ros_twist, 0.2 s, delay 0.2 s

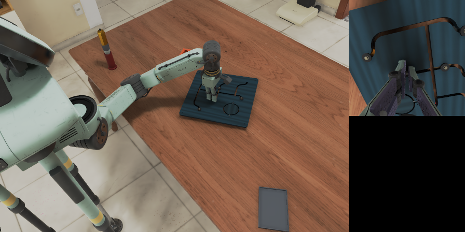R 774 11 45, 0 0 -100, 93 38 1, 4. Base. Camera 178 -700 1014, 31 57 -76, 80 -58 -11

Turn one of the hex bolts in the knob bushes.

twist: {linear: {x: 0.005, y: -0.002, z: 0.010}, angular: {x: 0.01, y: -0.01, z: 0.00}}
gripper: {position: 0.018}
cmd_vel: {linear: {x: 0.000, y: 0.000}, angular: {z: 0.00}}
